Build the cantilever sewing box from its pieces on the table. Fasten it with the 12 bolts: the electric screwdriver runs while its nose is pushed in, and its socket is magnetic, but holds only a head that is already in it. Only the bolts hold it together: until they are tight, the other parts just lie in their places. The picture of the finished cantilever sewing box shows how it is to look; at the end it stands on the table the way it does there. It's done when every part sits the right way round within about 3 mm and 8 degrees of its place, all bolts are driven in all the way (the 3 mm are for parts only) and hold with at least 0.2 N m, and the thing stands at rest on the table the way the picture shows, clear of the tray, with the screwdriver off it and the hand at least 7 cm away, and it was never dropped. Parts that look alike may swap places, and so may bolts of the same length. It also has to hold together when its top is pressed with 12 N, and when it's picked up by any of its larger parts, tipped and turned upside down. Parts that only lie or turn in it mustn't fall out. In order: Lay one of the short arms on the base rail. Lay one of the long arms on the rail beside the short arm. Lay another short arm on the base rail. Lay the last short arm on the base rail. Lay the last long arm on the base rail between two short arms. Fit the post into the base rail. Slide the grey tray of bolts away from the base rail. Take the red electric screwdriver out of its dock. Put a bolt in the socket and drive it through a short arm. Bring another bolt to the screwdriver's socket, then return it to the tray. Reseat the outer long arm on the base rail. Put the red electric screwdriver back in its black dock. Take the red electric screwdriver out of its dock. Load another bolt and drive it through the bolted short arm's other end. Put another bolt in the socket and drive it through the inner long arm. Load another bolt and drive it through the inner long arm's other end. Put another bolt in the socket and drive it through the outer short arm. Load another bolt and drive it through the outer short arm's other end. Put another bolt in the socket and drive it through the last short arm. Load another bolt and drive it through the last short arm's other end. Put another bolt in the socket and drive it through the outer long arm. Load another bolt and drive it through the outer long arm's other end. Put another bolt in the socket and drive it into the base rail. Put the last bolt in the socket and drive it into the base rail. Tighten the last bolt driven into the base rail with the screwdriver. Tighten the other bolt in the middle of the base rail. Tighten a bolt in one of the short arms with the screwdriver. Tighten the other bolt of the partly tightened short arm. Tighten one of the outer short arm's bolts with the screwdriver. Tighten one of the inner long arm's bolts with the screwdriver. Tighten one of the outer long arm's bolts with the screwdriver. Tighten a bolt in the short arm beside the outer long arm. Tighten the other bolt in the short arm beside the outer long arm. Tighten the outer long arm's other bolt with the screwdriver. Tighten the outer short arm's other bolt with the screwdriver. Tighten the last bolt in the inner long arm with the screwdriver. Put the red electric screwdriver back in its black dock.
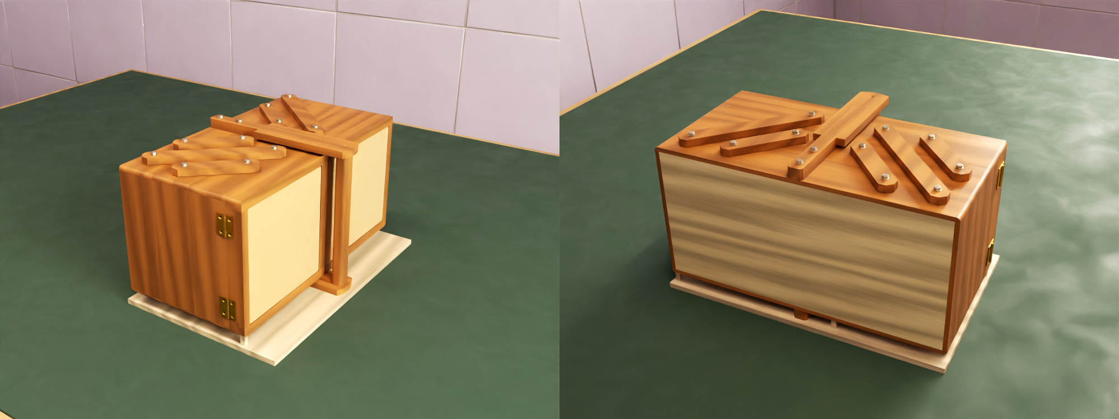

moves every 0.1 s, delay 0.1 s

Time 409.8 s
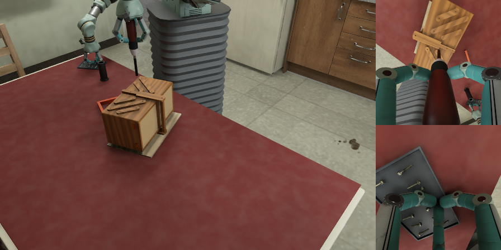C538 R359709677501599510591495541005t500489632i509505630m491506631e386622729 L448609515500600500414499449027t500524632i518489631m483489631e517566525

hold
Rm503497499
Rt500501500i499500501m500499502
R501503503
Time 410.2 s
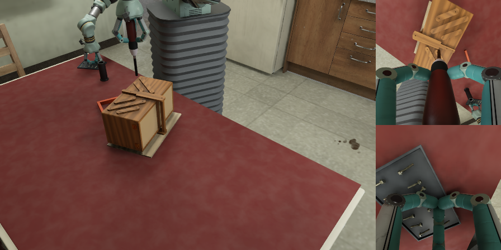C538 R359709677501599510591495541000t500491631i507503629m494504628e386622729 L448609515500600500414499449027t500524632i518489631m483489631e517566525

hold
Rt500502499i498499499m501499500
R501503503t500503499i497499499m502498500
R501500503t500503498i496499498
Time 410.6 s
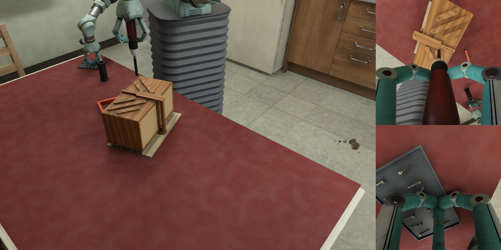C538 R359709677501599510591495541000t500491631i508503630m494504629e386622729 L448609515500600500414499449027t500524632i518489631m483489631e517566525

R501496503t500502499i498500500m500499501
R501490503m501499501
R501484502
R501479501t500503498i497499498m502498499
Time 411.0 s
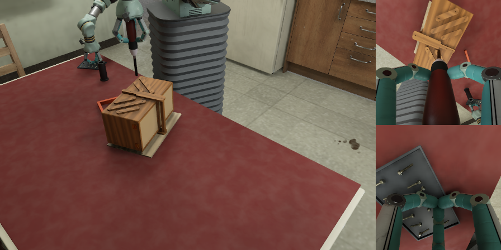C538 R359709677501599510591495541000t500491632i507503630m494504629e386621730 L448609515500600500414500449027t500524632i518489631m483489631e517566525

R501478501t500504498i496498498m503498499
R501483501t500504498i495498497m504497498
Rt500504498i495498497
R501504501m505497497
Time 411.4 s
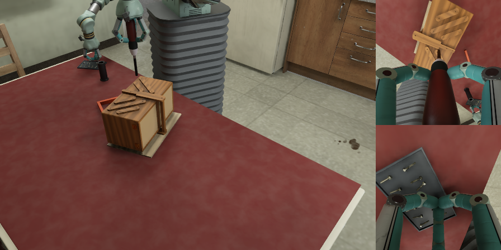C538 R359702677500599511591495541000t500492631i507503631m494504630e385617731 L448609515500600500414499449027t500524632i518489631m483489631e517566525

Rt500504498i495498497
hold
hold
Ri494497497
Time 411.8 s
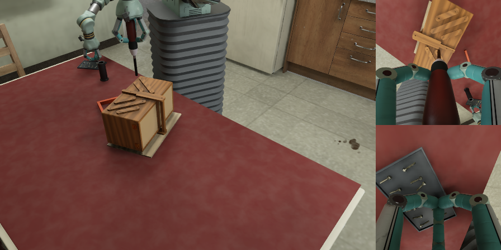C538 R359704677501599511591495541000t500492632i507503631m494504631e385619731 L448609515500600500414499449027t500524632i518489631m483489631e517566525

hold
Rt500504497i494497496
Rt500505497
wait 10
Lt500492497
hold
hold
hold
Lt500492496
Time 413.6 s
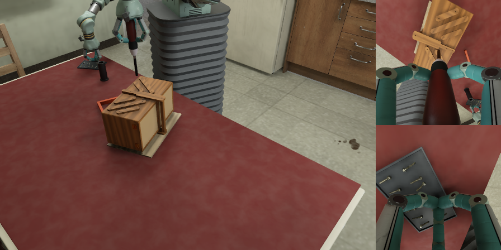C538 R359704677501599511591495541000t500493632i506503631m494504631e385619731 L448609515500600500414499449027t500524632i517489631m483489631e517566525

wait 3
R501498502t500503498i496498497m504497498
R501497502t500500499i499500500m500499500
R500489501500498500500t500494500i505503501m494503501
R500481500499495500500t500494500i505504501m494503501
R500479499499489499500t500495501
R500484499498483498500t500498501
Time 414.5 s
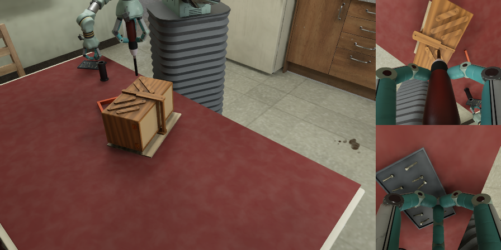C538 R359701677500599510590495543009t500487632i510506632m490506632e385617731 L448609515500600500414499449027t500524632i517489631m483489631e517566525

R500490499498478498500m499501501
R500495498498475498500i501500500
R500496498498474498500
R499496498498473498500
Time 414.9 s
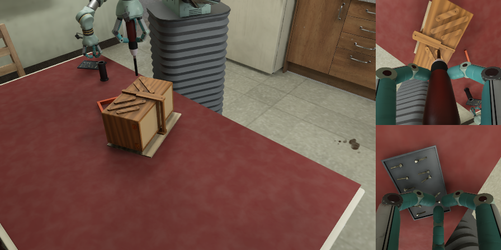C538 R359698676500600509579494562012t500486633i512507632m488507633e384614732 L448609515500600500414499449027t500524632i517489631m483489631e517566525

R499496498498473498500
R500497498498473498500
R500497498498474499500
R500496498498474499500
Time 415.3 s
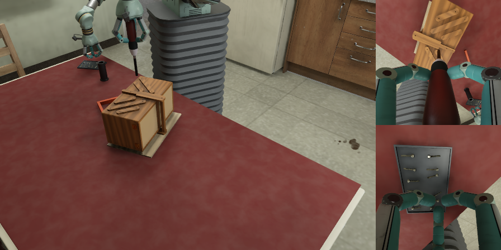C538 R358698675500600507559494581012t500486633i512507632m488507633e383612732 L448609515500600500414499449027t500524632i517489631m483489631e517566525

R500496498498474499500
R500496498498474499500
R499497498498473499500
R499496498498473499500
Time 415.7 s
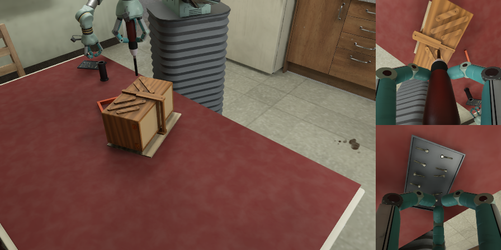C538 R358697674500600505535495594012t500486633i512507632m488507633e383611731 L448609515500600500414499449027t500524632i517489631m483489631e517566525

R500496498498473499500
R500496499498474499500
R500496499498474499500
R500496499498474499500
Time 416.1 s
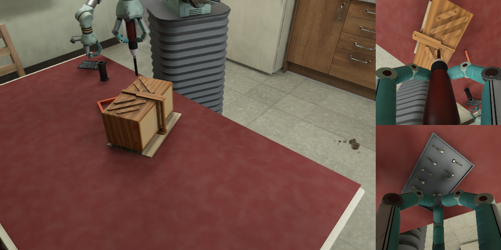C538 R358696673499600503507497600012t500486633i512507632m488507633e383609731 L448609515500600500414499449027t500524632i517489631m483489631e517566525

R500496498498473500500
R499497498498473500500
R499497498498473500500
R499497498498473500500
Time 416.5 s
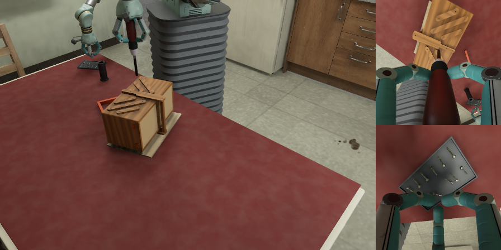C538 R357695672499600501480498598012t500486633i512507632m488507633e382608731 L448609515500600500414499449027t500524632i517489631m483489631e517566525

R499496498498474500500
R500496498498474500500
R500497498498474500500
R500497497498473501500
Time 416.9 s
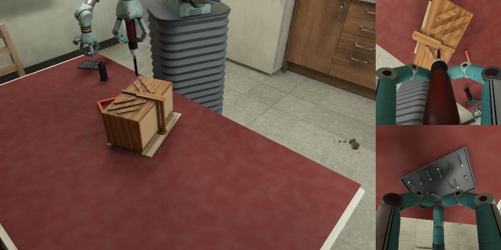C538 R357695671499600499454500589012t500486633i512507632m488507633e382606731 L448609515500600500414499449027t500524632i517489631m483489631e517566525

R499497497498473501500
R499496497498473501500
R499496498498474501500
R500496498499474501500
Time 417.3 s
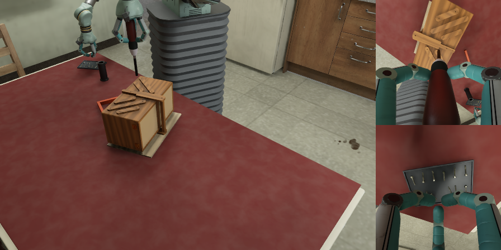C538 R356694670499600497431501573012t500486633i512507632m488507633e382605731 L448609515500600500414499449027t500524632i517489631m483489631e517566525

R500496498499474501500
R500497498499473502500
R500497498498473502500
R500497498498473502500
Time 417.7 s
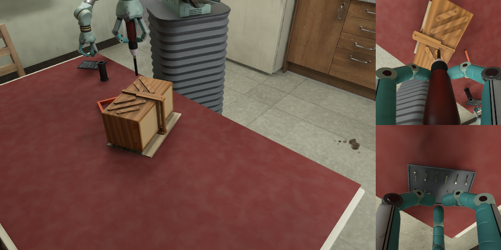C538 R356693669498600496414501552012t500486633i512507632m488507633e382604730 L448609515500600500414499449027t500524632i517489631m483489631e517566525

R500496498498474501500
R500496498498474502500
R500496498499474502500
R500496498499473502500 Li476509479
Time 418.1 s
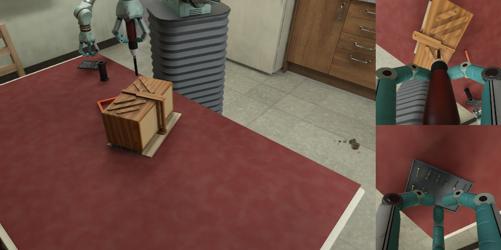C538 R356693668498600494404500526012t500486633i512507632m488507633e381603730 L448609515500600500414499449027t500524632i517489631m483489631e517566525

R500496498499473502500
R500496498498473502500
R500496499498474502500
R500496499498474503500
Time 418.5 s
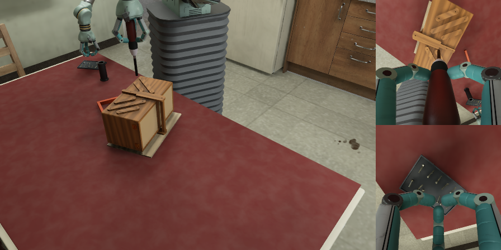C538 R356692667498600492400498499012t500486633i512507632m488507633e381601730 L448609515500600500414499449027t500524632i517489631m483489631e517566525

R499496499499477503500
R500497499499481502500
R500498499499487501500
hold
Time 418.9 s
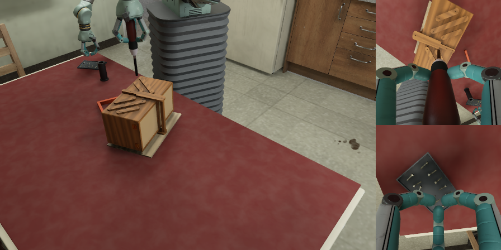C538 R355691666498600490403495476012t500486633i512507632m488507633e381600730 L448609515500600500414499449027t500524632i517489631m483489631e517566525

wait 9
Lm522508484
hold
hold
Li475510478
